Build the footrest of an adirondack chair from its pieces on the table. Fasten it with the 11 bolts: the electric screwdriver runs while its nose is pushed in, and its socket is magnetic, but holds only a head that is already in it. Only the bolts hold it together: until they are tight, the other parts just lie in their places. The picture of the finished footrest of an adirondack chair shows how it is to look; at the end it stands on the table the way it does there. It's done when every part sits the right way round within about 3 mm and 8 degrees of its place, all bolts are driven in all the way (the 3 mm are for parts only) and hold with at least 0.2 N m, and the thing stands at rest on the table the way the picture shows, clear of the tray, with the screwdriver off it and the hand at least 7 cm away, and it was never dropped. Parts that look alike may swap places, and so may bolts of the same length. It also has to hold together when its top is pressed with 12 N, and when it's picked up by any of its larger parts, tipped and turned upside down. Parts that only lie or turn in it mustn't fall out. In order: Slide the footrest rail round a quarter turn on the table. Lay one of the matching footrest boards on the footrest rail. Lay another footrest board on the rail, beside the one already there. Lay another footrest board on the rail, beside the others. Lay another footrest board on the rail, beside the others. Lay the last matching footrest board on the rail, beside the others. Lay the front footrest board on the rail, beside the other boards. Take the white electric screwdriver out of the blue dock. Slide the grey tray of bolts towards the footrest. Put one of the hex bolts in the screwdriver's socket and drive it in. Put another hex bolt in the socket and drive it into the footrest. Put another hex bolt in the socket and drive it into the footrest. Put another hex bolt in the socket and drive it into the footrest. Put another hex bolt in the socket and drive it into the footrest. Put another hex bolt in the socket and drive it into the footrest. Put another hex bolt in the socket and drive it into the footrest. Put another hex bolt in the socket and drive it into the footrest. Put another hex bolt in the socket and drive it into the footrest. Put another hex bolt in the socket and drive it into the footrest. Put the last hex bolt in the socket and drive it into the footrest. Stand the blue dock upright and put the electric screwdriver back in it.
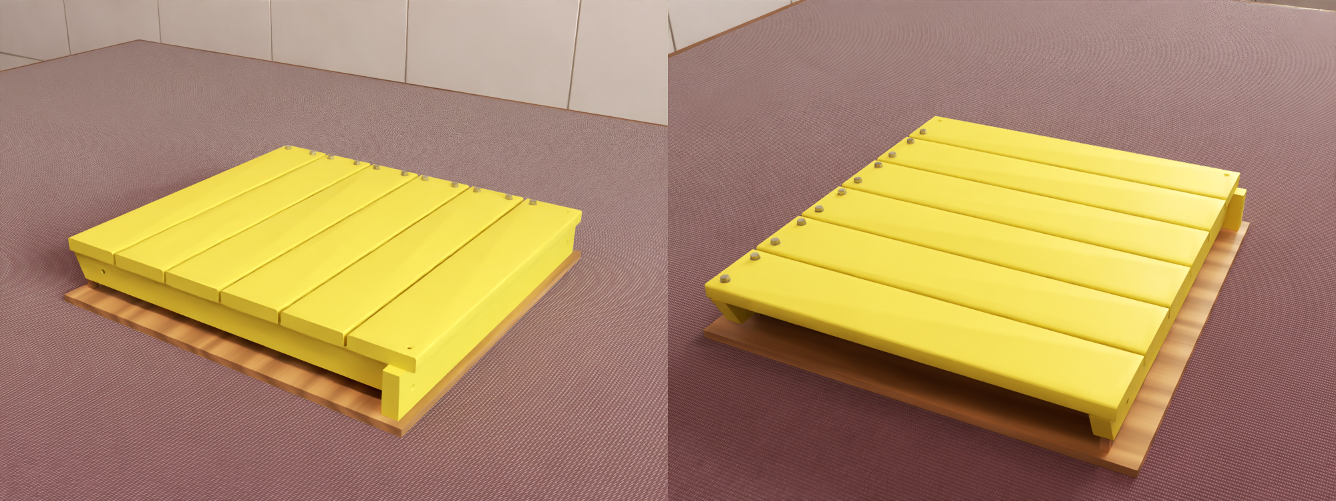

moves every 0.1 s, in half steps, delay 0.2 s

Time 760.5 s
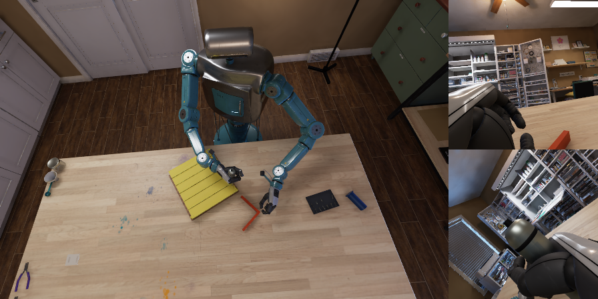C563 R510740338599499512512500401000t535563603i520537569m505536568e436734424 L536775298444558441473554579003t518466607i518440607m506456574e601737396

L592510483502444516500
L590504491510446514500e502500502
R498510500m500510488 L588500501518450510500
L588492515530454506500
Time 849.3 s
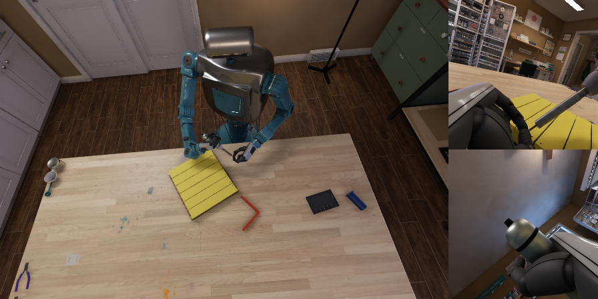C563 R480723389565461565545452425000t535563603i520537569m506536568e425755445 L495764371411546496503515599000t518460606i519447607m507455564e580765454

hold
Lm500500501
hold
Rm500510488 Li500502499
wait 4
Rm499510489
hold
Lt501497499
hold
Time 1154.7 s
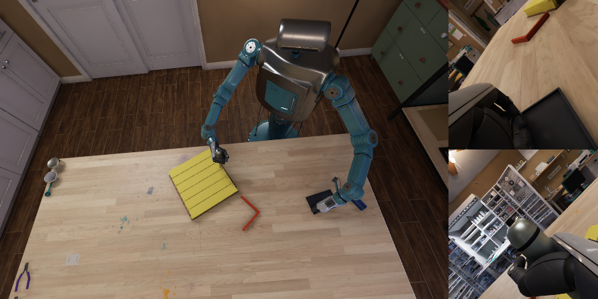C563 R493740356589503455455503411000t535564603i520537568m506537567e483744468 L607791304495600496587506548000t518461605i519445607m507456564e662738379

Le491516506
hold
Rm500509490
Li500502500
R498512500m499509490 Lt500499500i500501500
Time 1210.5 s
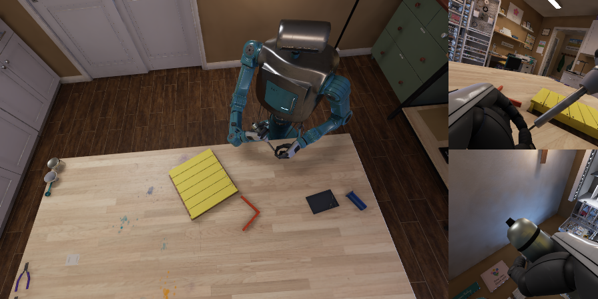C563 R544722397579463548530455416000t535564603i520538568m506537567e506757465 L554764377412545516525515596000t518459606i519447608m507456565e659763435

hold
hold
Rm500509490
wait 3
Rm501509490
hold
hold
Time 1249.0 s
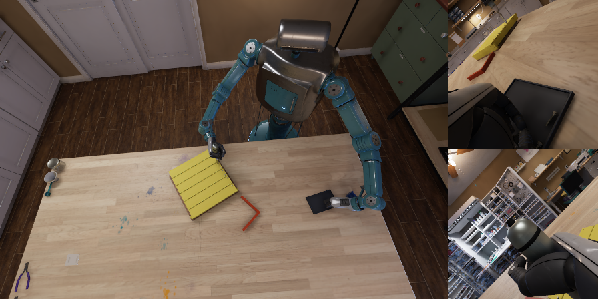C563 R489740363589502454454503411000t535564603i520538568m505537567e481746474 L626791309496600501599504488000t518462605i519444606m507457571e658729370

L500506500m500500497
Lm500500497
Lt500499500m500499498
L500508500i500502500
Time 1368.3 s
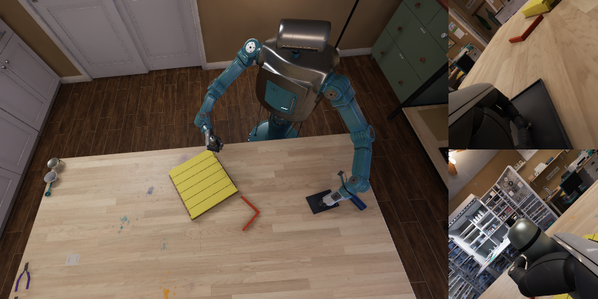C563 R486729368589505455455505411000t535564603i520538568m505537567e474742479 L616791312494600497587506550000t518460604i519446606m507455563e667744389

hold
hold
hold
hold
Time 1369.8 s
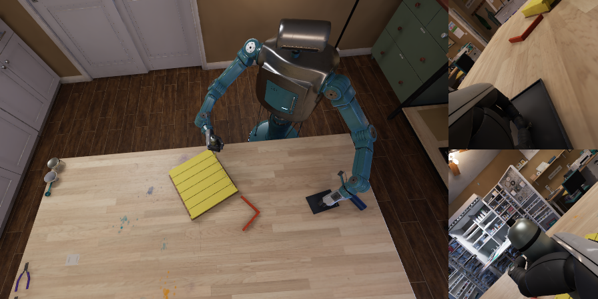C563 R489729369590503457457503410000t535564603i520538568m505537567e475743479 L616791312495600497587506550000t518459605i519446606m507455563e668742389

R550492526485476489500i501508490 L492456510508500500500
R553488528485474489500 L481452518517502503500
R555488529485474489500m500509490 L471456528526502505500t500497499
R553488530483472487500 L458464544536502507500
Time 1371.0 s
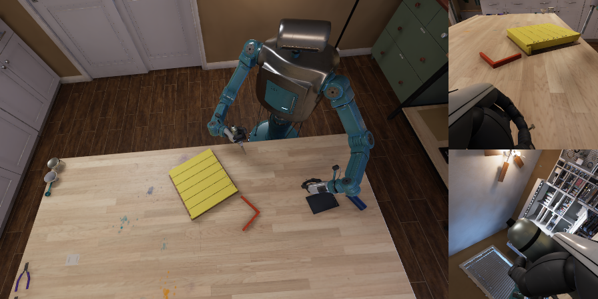C563 R520722388595472513507476403000t535564603i520538568m505537567e493755473 L590772341486573567589480541000t518459605i519447607m507455563e655742377

R559486530483474489500 L428492576561502510500
R557488529485476489500 L430492576559502510500
R552490524486478491500 L430494576559502510500
R544496517488480492500 L432494574557502509500
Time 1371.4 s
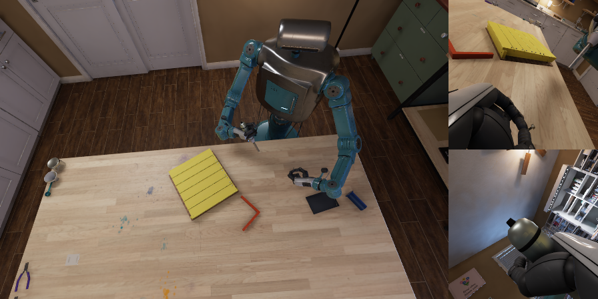C563 R532719395588466534521464409000t535564603i520538568m505537567e501757469 L575769357483537591591471528000t518459605i519447607m507455563e644750379

R537504509491486494500e519500484 L435496569553502507500
R529512502495492497500 L443496559546502507500
R522516497498496498500e504496491 L455496546536502507500
R515516495498498500500 L470496533523500503500
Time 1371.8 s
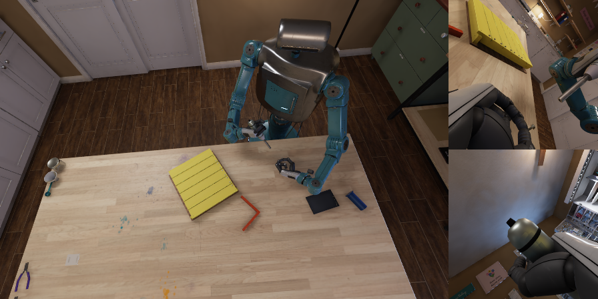C563 R541719399580463547530456415000t535564603i520538568m505537567e506758466 L561766373484497599594468514000t518460605i519447607m507455563e634758386

R509514494m500510490e494494493 L484496520515500501500
R505508495 L494498509506500501500
R504506497
L500500500t501497498
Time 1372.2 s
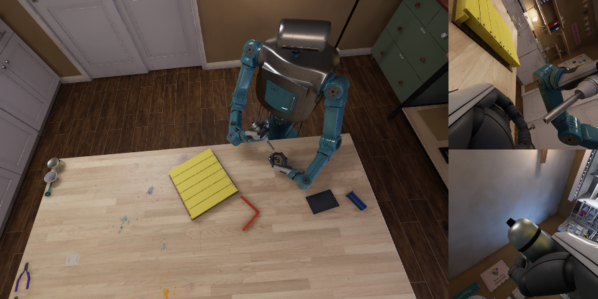C563 R544722398579463548531455416000t535564603i520538568m505537567e506757465 L555765379485481597595469508000t518460605i519447607m507455563e631760389

hold
hold
hold
hold
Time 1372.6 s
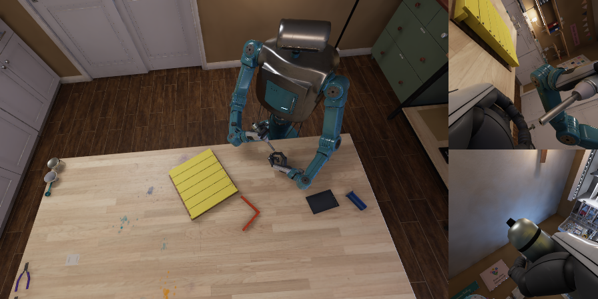C563 R544723398580463548531456416000t535564603i520538568m505537567e506757465 L555765379485481597595469508000t518460605i519447607m507455563e631760389

hold
hold
hold
hold
hold
R500498500498500500500m500510491
hold
hold
hold
hold
hold
Rm500509490
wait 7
Rm501509490
hold
hold
hold
hold
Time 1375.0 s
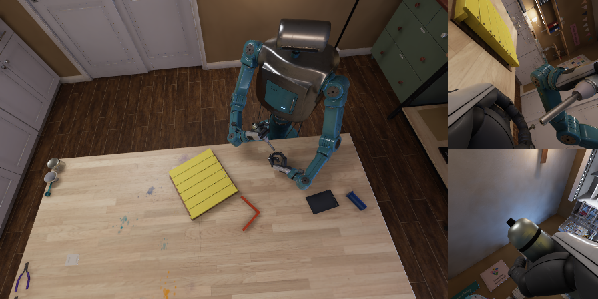C563 R544723398580463548530455416000t535564603i520538568m506537567e506757465 L555765379485481597595469508000t518460605i519447607m507455563e631760389

hold
Rm500509489
hold
hold
hold
hold
hold
Rm499509490
hold
hold
hold
hold
hold
hold
Rm501509490
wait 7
Rm500510490
Lt501496498
L498494502t501495498
L497488505502500498500
L496488503
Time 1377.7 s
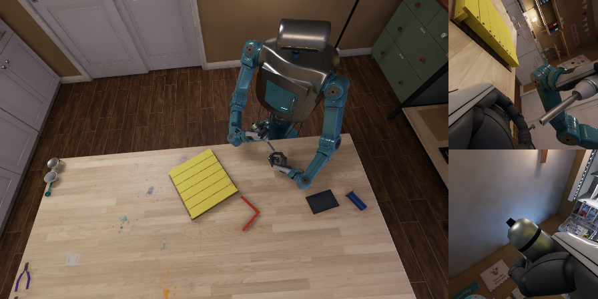C563 R544723398580463548530455416000t535564603i520538568m506537567e506757465 L555764379485481597595469508000t518460605i519447607m507455563e631760389

L498492500
L498496500
L498498502
L497500505
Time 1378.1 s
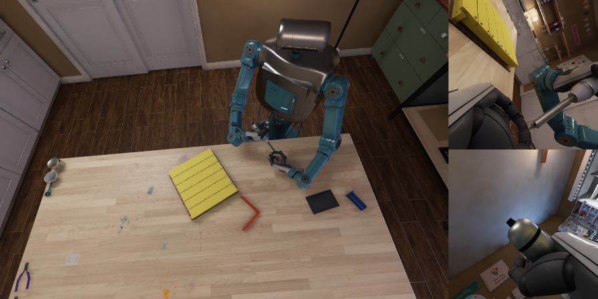C563 R544723398580463548530455416000t535564603i520538568m506537567e506757465 L555763379485480597594468508000t518459605i519447607m507455563e632760389

L497500505
L497502505
hold
Ri500507490 L498500502
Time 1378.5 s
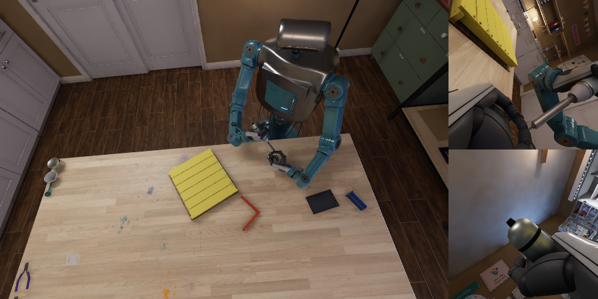C563 R544723398580463548530455416000t535564603i520538568m506537567e506757465 L554763380485480597594468508000t518459605i519447607m507455563e632761390

L500498500498500498500
L502496498490504490500
L503496495477508480500
L503494495472510473500
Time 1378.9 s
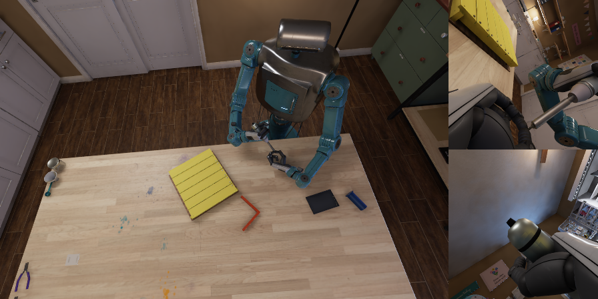C563 R544723398580463548530455416000t534564603i519538568m506537567e506757465 L554763380485484598593465508000t518459605i519447607m507455563e632760389

Ri501507490 L503494495470510472500
L503494495470512472500
L503494495468510474500
L502494498472496485500
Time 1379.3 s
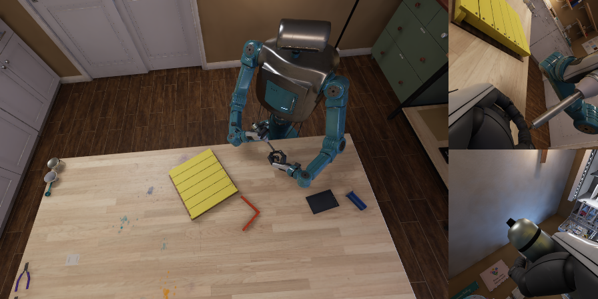C563 R544723398580463548530455416000t534564603i520538568m506537567e506757465 L555763379492507599586449510000t518459605i519447607m507455563e634754381

L502496502476480501500
Ri502507490m499510491 L502496502477470509500
L502498502478468513500
L503498504478468513500
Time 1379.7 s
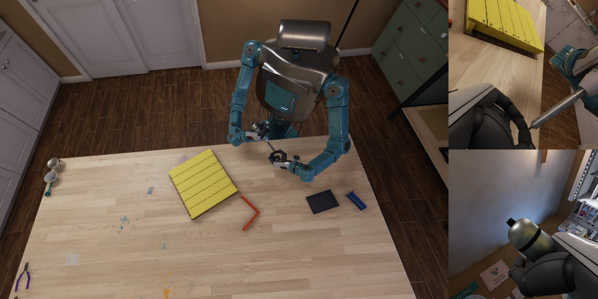C563 R544723398580463548530455416000t534564603i520538568m505537567e506757465 L555763379479528594581451533000t518459606i519447607m507455563e641753382

L503498504478468513500
Rm500509490 L503498504478468513500
L502498502478468511500
L502500502478468511500
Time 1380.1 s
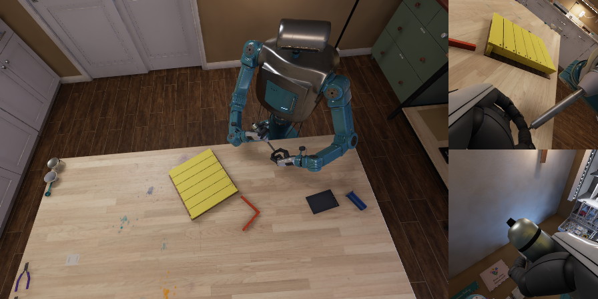C563 R544723398580463548530455416000t535564603i520538568m505537567e506757465 L555763379458538583575464555000t518459606i519447607m507455563e652755391

L501500504478470513500
Rm501509490 L501500504478470513500
Ri501507490 L501498504478468511500
L501498504478468511500e507522580
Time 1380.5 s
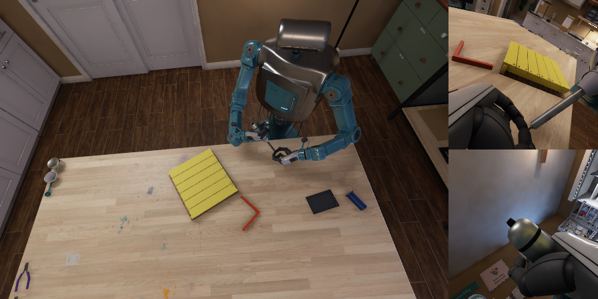C563 R544723398580463548530455416000t535564603i520538568m505537567e506757465 L554763378438545564563480575000t518459606i519447607m507455563e659757402

L501498504478468513500
L501500504478468513500
L501500504478470511500
L501500504478470511500
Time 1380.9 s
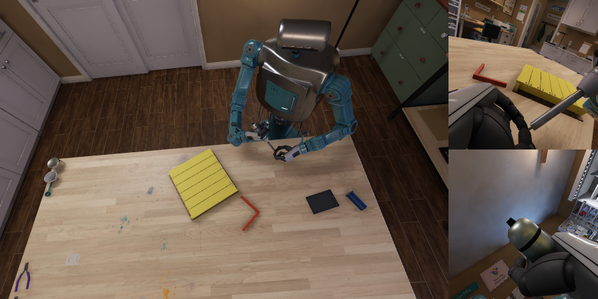C563 R544723398580463548530455416000t535564603i520538568m506537567e506757465 L554763378422548540544498590000t518459606i519447607m507455563e660762420

Rm500509490 L501500504480470510500
Ri500507490 L498500502485480507500t501495497i500505497
L498500500495492503500
Li501505498
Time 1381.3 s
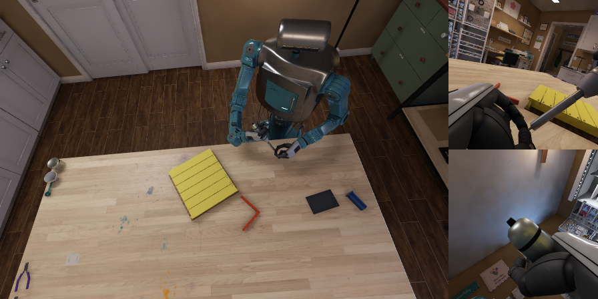C563 R544723398579463548530455416000t535564603i520538568m506537567e506757465 L554762377413546517526514596000t518459606i519447607m507455563e655764438

hold
L500500502
hold
hold
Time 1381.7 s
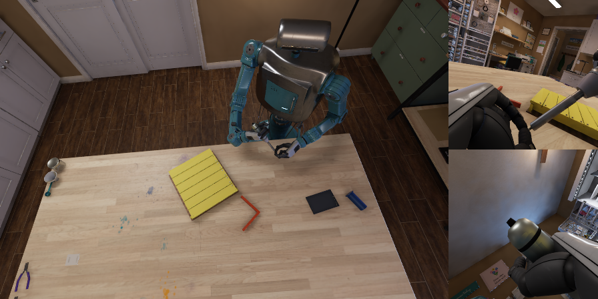C563 R544723398580463548530455416000t534564603i520538568m506537567e506757465 L553762377413546516525514596000t518459606i519447607m507455563e655764439

hold
Ri501507489 Li501504498
Rm499509490 L500500500t501496498
L500502500i500503499
L502504500t501497498
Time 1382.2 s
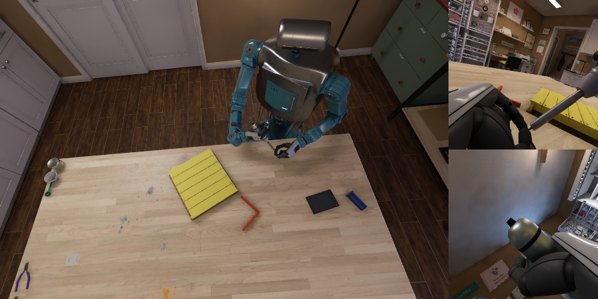C563 R544723398580463548530455416000t534564603i520538568m506537567e506757465 L553763377413546516525514596000t519459606i519447607m507455563e655764439

L504506499
L506508499i500502499m500500501
Ri502508490m501509490 L506508499t500497498
hold
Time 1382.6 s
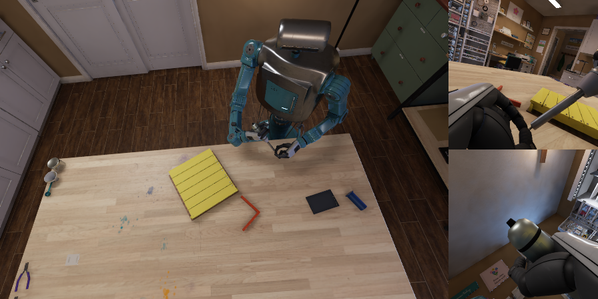C563 R544723398579463548531456416000t534564603i520538568m505537567e506757465 L554763377413546516525514596000t519460606i519447607m507455563e656764439

Lm500500501
hold
Lt499497498
hold
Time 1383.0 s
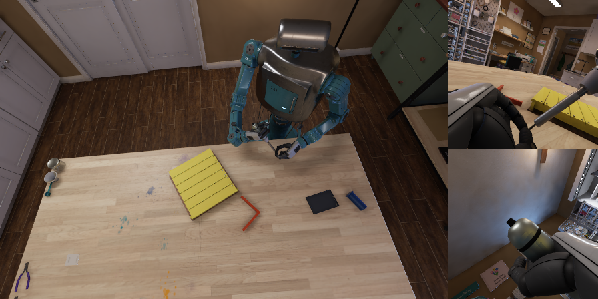C563 R544723398579463548530455416000t535564603i520538568m506537567e506757465 L554764377413546516525514596000t519460606i519447608m507455564e656764439

hold
Lm500500501
hold
Ri501508490
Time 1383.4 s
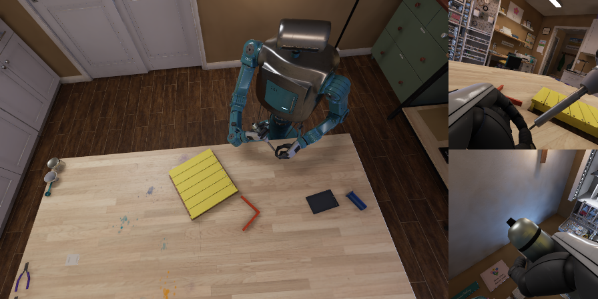C563 R544723398579463548530455416000t535564603i520538568m506537567e506757465 L554764377413546516525514596000t519459606i519447608m507455565e656764439

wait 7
Rm499509490
hold
hold
Ri501508490
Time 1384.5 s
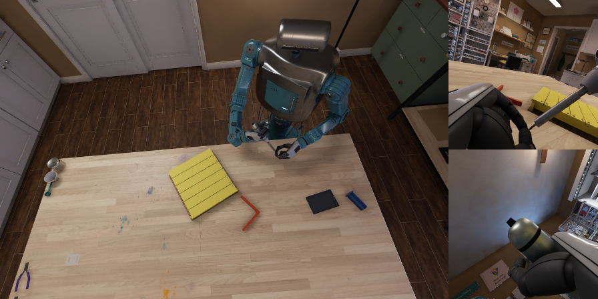C563 R544723398579463548530455416000t535564603i520538568m505537567e506757465 L554764377413546516525514596000t519459606i519447608m507455565e656764439

hold
Rm500509490
hold
hold
Rm501509490
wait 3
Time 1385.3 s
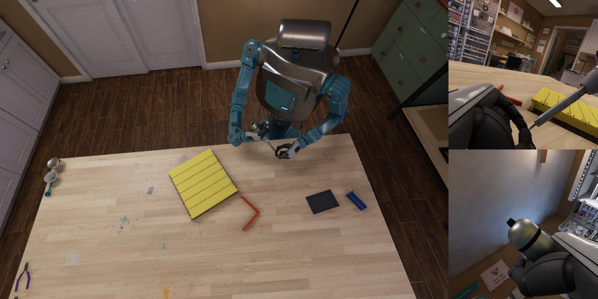C563 R544723398579463548530455416000t535564603i520538568m505537567e506757465 L554764377413546516525514596000t519459606i519447608m507455565e656764439

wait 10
Rm500509489
hold
hold
hold
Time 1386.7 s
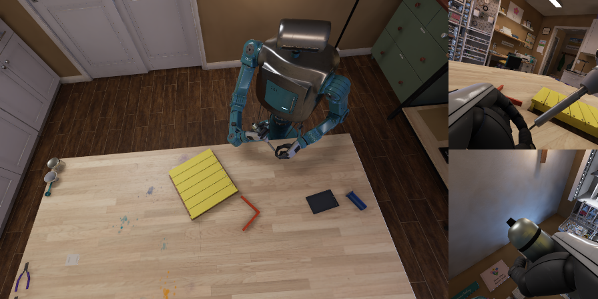C563 R544723398579463548530455416000t535564603i520538568m506537567e506757465 L554764377413546516525514596000t519459606i519447608m507455565e656764439

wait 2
R500498500498502502500m499509490
Lt499497498
hold
R500500500
hold
